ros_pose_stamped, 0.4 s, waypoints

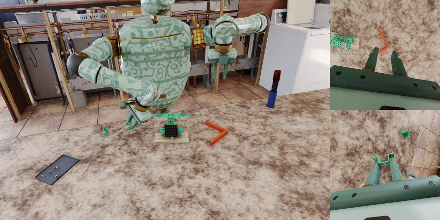R 422 -189 874, -34 -41 -85, -76 -41 50, 23. L 405 228 1041, -13 3 -99, 24 97 0, 31. Base. Camera 1249 -181 1392, -86 16 -49, 21 98 -5
right_pose: {position: {x: 0.4219, y: -0.1888, z: 0.8740}, orientation: {x: 0.837, y: -0.471, z: -0.049, w: 0.273}}
right_gripper: {position: 0.0230}
left_pose: {position: {x: 0.4054, y: 0.2282, z: 1.0414}, orientation: {x: -0.120, y: -0.990, z: -0.009, w: 0.067}}
left_gripper: {position: 0.0310}
base: {forward: 0.0000, left: 0.0000, turn_left: 0.000}

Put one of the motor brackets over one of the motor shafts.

right_pose: {position: {x: 0.4115, y: -0.1264, z: 0.9182}, orientation: {x: 0.906, y: -0.306, z: -0.243, w: 0.159}}
right_gripper: {position: 0.0190}
left_pose: {position: {x: 0.4056, y: 0.2282, z: 1.0414}, orientation: {x: -0.120, y: -0.990, z: -0.009, w: 0.067}}
base: {forward: 0.0000, left: 0.0001, turn_left: 0.000}
